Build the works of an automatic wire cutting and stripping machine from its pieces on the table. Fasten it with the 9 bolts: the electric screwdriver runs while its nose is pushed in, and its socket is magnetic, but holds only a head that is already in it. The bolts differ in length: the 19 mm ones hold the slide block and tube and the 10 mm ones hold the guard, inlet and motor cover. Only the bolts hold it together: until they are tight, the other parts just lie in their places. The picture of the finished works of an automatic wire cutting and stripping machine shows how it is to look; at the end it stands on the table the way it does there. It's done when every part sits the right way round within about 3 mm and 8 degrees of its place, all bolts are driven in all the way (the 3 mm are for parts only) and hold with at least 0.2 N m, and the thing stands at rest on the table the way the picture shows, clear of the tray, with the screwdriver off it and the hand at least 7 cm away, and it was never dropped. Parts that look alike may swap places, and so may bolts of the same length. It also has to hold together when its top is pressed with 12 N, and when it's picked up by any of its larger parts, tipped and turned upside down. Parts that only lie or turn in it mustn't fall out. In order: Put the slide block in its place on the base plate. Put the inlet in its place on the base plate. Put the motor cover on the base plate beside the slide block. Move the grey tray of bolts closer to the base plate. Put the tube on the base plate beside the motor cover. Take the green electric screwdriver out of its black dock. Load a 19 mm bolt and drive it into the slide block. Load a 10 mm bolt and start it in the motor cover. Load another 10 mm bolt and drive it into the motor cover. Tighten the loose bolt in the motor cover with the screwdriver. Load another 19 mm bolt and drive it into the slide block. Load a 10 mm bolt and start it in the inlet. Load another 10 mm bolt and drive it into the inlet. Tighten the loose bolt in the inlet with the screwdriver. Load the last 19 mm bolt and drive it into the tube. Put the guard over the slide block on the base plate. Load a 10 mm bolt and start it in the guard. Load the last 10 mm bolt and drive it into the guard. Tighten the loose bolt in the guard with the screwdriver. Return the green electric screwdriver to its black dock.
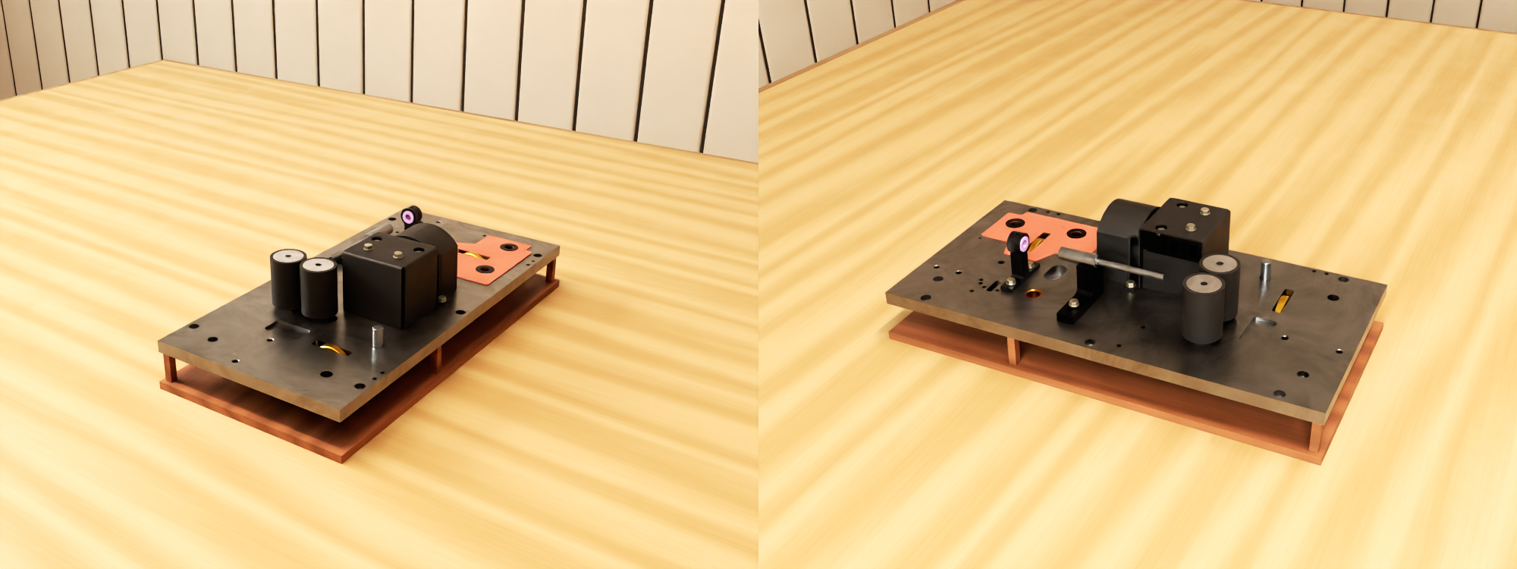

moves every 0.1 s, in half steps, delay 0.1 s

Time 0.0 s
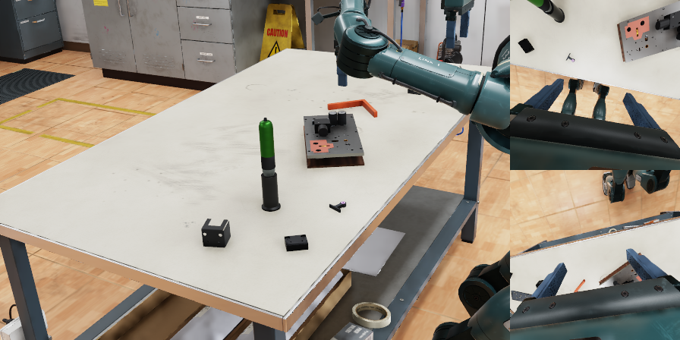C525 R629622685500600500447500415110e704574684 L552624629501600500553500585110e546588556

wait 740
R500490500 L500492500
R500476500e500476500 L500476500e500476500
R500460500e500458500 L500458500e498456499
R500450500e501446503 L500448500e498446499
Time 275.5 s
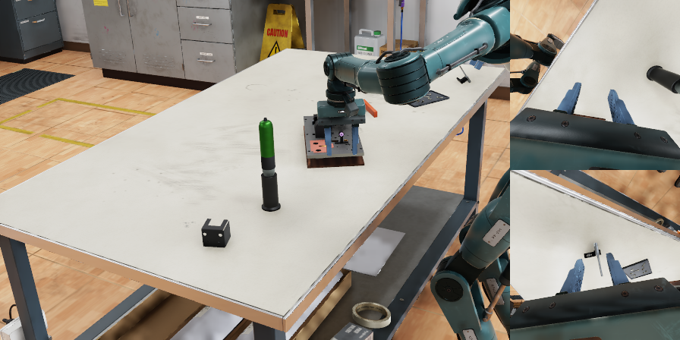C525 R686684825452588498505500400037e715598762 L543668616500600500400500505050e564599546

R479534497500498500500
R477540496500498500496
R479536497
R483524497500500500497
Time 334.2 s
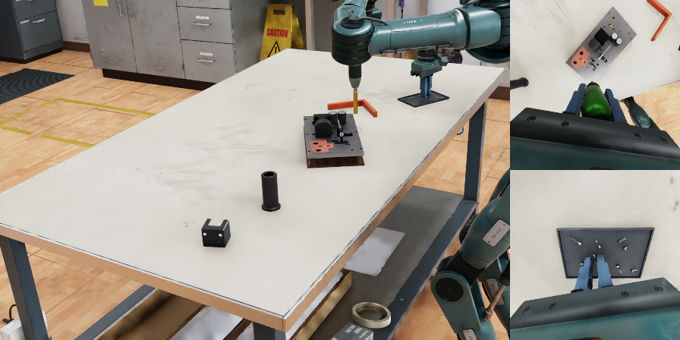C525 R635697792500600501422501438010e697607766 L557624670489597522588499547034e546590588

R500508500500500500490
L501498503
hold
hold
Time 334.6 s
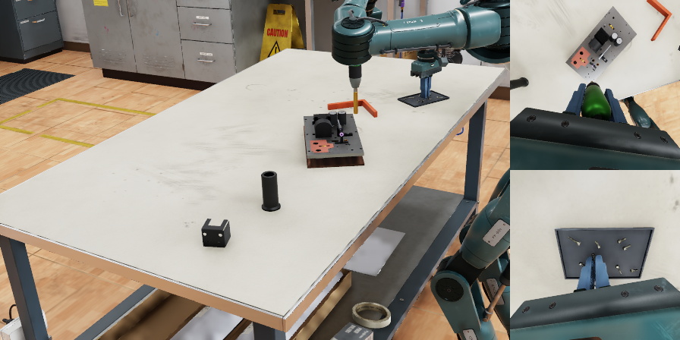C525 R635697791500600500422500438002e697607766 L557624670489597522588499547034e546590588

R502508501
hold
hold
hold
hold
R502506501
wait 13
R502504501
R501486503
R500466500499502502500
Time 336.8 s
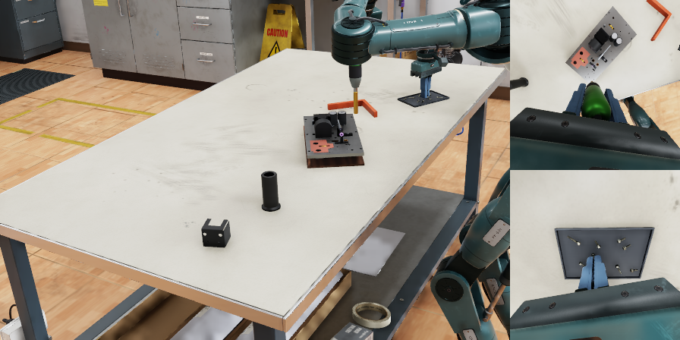C525 R635697792500600501422500438001e697606766 L557624671489597522588499547034e546591588

R493450489494510506500
R487450474489518512500
R473458450479532520500
R459468426470544529500
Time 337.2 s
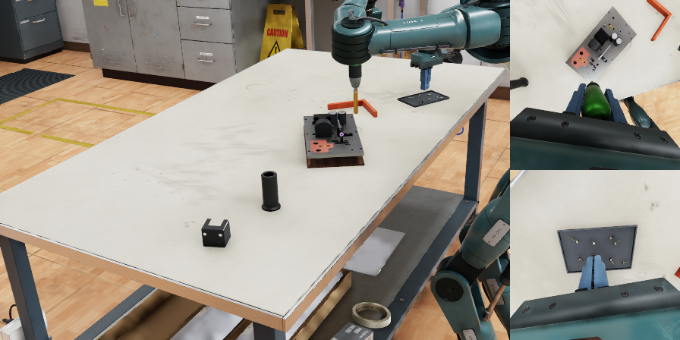C525 R633687788493600495416492446001e702602766 L557624671489597522588499547034e546590588

R453474409462550531500
R454476400455550530500
R448476397453548526500
R442474400452544523500e508498498
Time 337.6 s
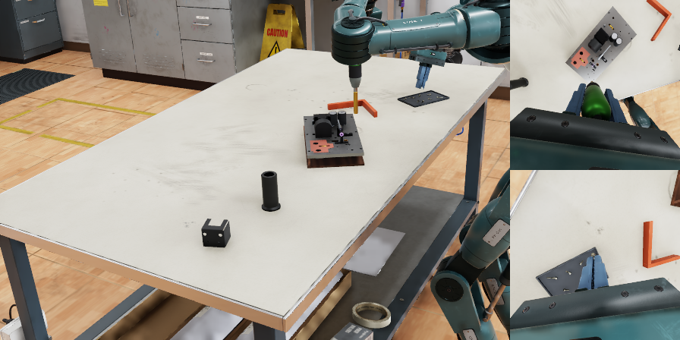C525 R623681768467591474408462486001e709601764 L557624671489597522588499547034e546590588

R443478403450542520500
R446482405446540518500
R447488403444536517500
R446488405443532516500 L503496502
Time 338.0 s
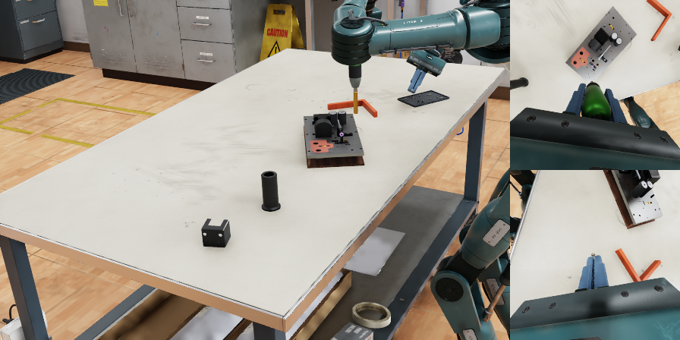C525 R609676744442568455419454536001e708604764 L557624671489597522588499547034e546590588

R444488404442528513500 L512492516
R444484404441524510500 L523488532
R447484403439522509500 L538488550
R448484406439518509500 L550490561
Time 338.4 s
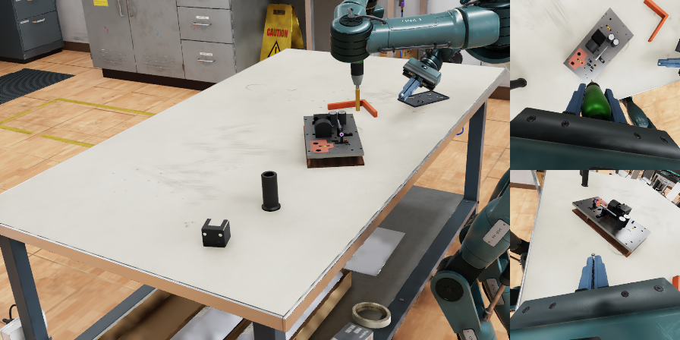C525 R598673723428539443432472568001e704616761 L562622677489597522588499547034e546589596

R450488414443514507500e472580468 L555492566
R451492428450510506500 L555494566
R458494444465506505500 L554496567
R468496459478504501500 L552498567
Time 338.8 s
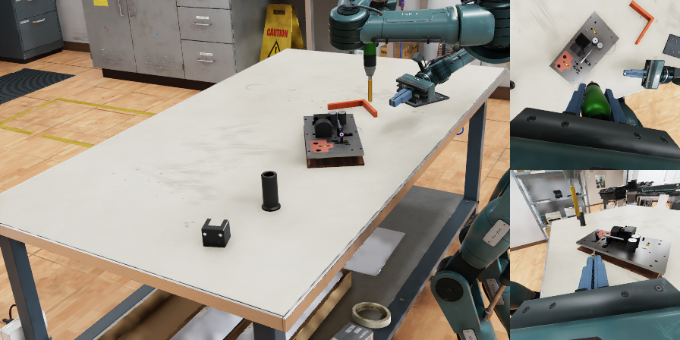C525 R587671706422514439438497578001e698633754 L574621692489597522588499547034e548587614

R482498478490502501500 L550504566
R495500493497500501500 L548512562
L538520547
L527524529
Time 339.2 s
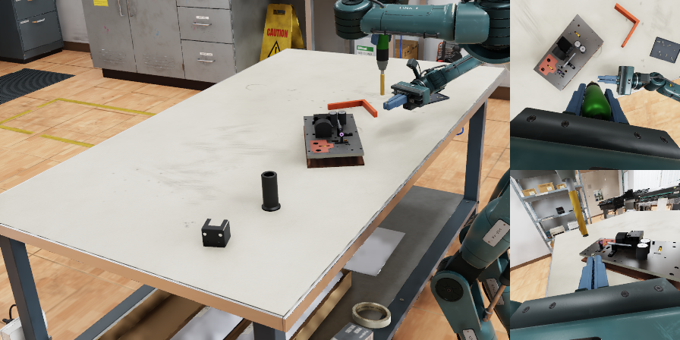C525 R585671704421511439439500579001e696635752 L583623704489597522588499547034e553587629

L514516512
hold
hold
hold
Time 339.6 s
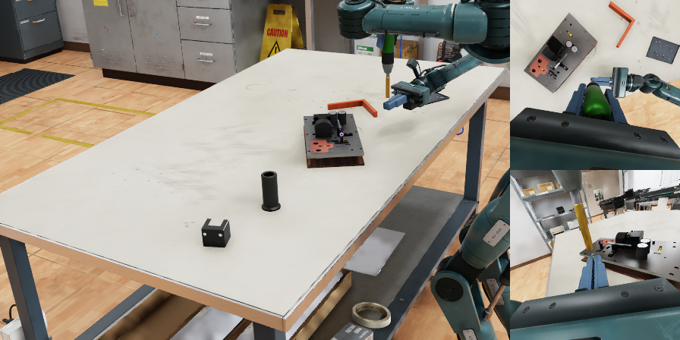C525 R585671704422511439439500579001e696635752 L585626706489597522588499547034e554588630

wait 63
L498500499
L497508501
L497514501
R500498500 L498514499
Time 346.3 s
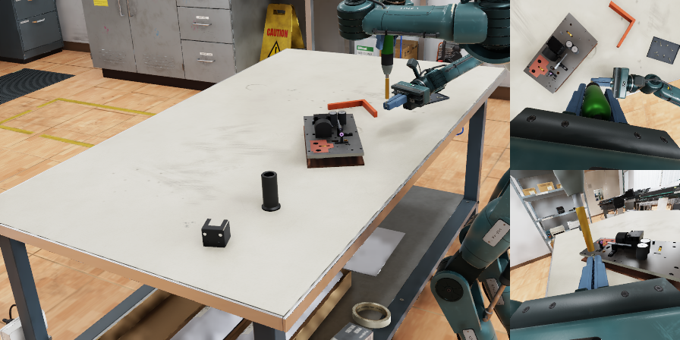C525 R585671704422511439439500579001e696635752 L585628707489597522588499547034e554589630

L499508497
L500502500
hold
L497500501
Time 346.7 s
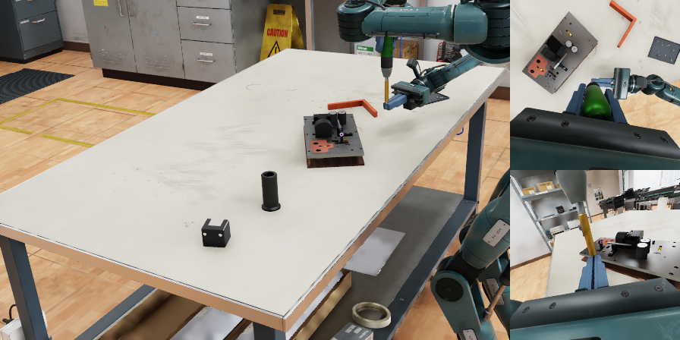C525 R585671704422511439439500579001e696635752 L584629707490597522588499547034e554590630

L497500498
L499500495
L501500494
L505500496
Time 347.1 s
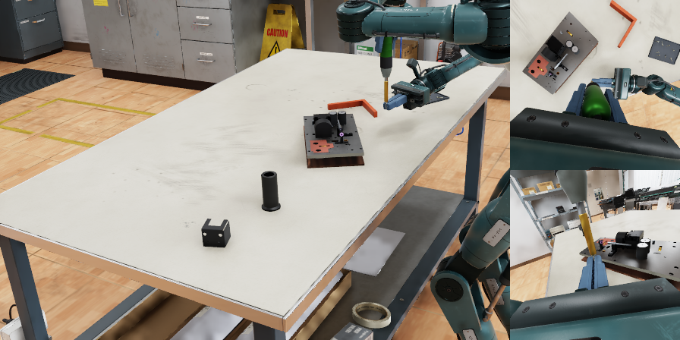C525 R585671704422511439438500579001e696635752 L584629706489597523588499547034e554590629

hold
L504500500
L503500502
L502500504
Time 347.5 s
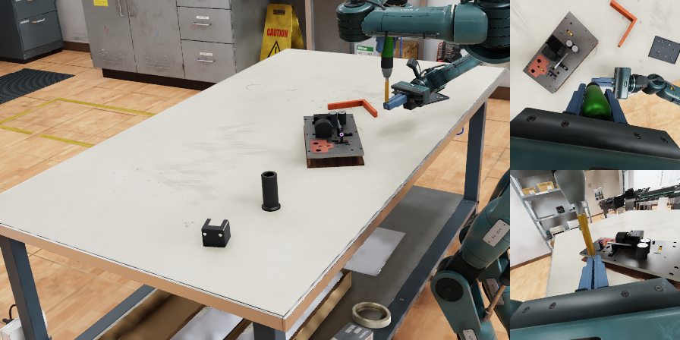C525 R585671704422511439438500579001e696635752 L585629706489597522588500547034e554589630

L501500505500508500500
L501500503500526500500
L502500501501540498500
L503500499501544498500
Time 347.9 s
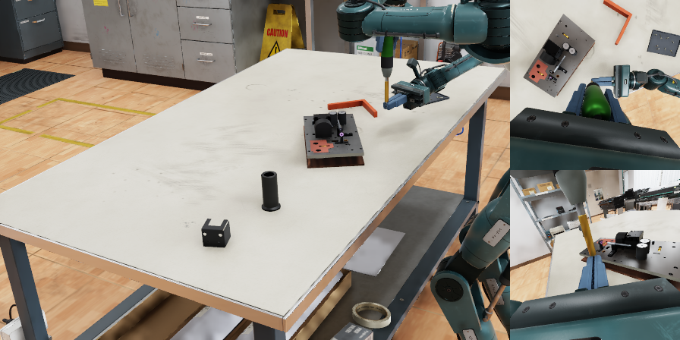C525 R585671704422511439439500579001e696635752 L585629706493597524595499531034e553590629

L503500499500546500500
L503500499500546500500
L502500501500546500500
L503498499500546500500
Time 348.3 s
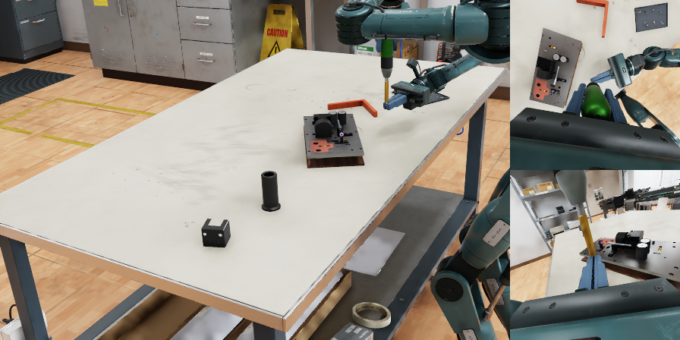C525 R585671704422511439439500579001e696635752 L586630706502597525600499496034e552591626

L503498499500536500500
L501498498500510500500
L500498500500484500500
L497498501500462500500
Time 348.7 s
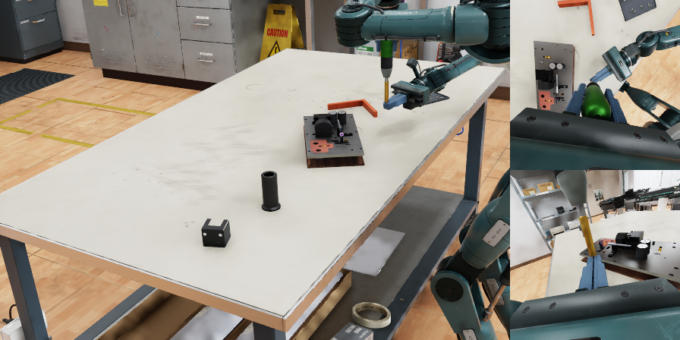C525 R585671704422511439439500579001e696635752 L586630706504597525599499487034e552591626

L496498502500450500500
L496498500500446500500
L496496500500444500500
L495496497500444500500
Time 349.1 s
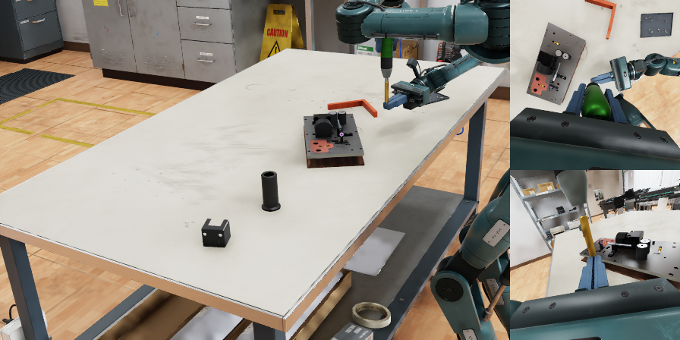C525 R585671704422511439438500579001e696635752 L585630707495597524596499526034e553590628

L497498498500444500500
L497498498500444500500
L497498498500446500500
L497498498500446500500
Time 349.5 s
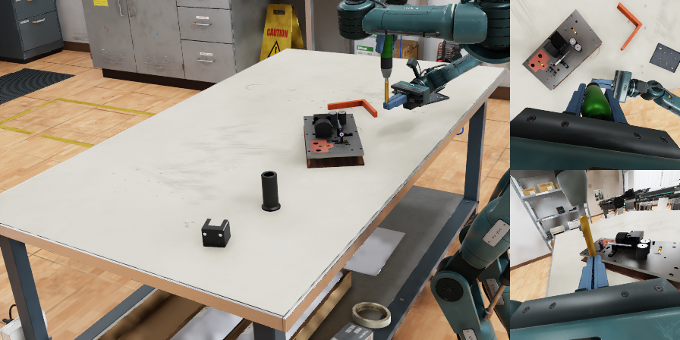C525 R585671704422511439438500579001e696635752 L584630706485597519577499563034e555588631

L498498496500446500500
L498498496502446501500
L499498497502458501500e508488514
Le504482505
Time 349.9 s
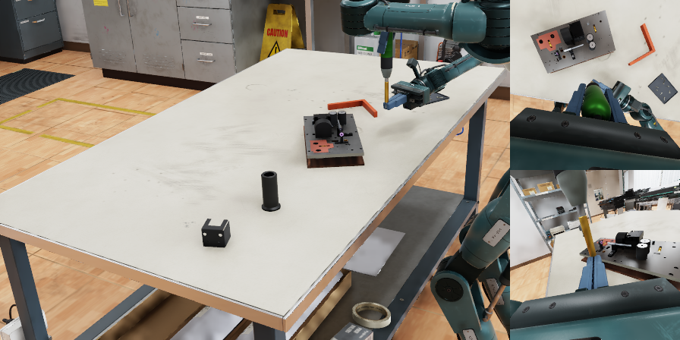C525 R585671704422511439439500579001e696635752 L583630705479597512549499587034e557587635

Re498500503 L500500500500500500500
hold
L500496500
hold
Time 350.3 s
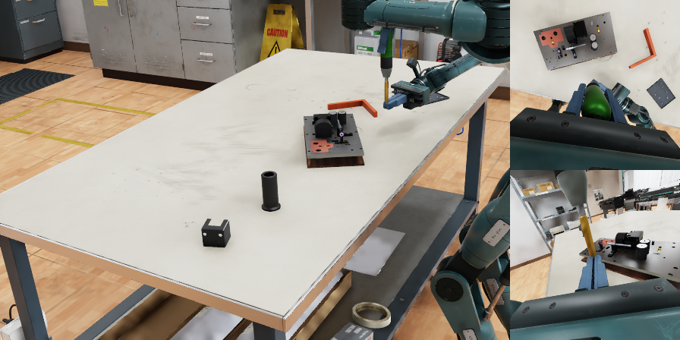C525 R585671704422511439439500579001e696635752 L583630705479597512549500587034e557585634

hold
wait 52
R500500500500500500514
R500500500500500500508
hold
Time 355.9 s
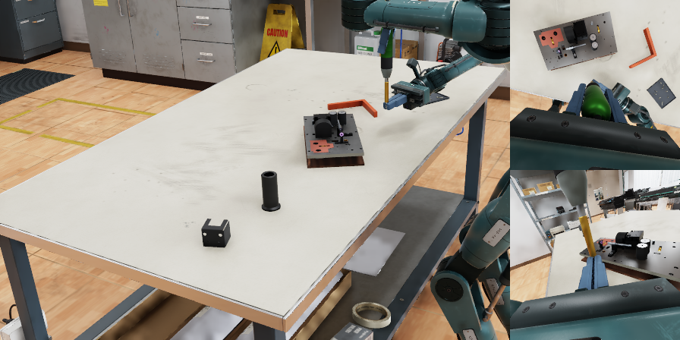C525 R585671704422511439439500579006e696635752 L583630705479597512549500587034e557585634

hold
R503500502 L500494500
R516500512 L500478500
R530498524497500494500 L495464501500502500500
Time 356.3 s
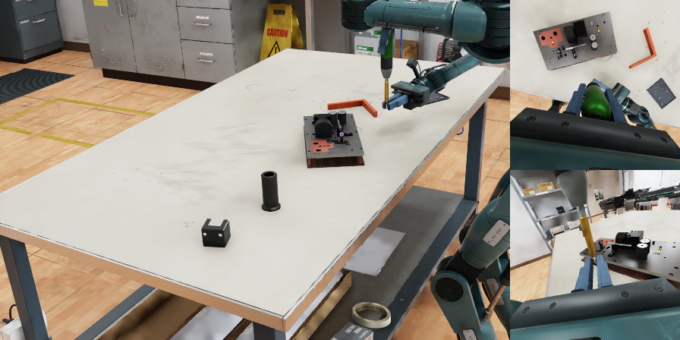C525 R586671704422511439438500579009e697634753 L583629705479597512549500587034e557584634

R536500537490504478506 L476458502500512500500
R537504549483508461504 L448462502500522500500
R536506558478510446500 L422476504500528500500
R537506565473516438500 L409490506500532500500
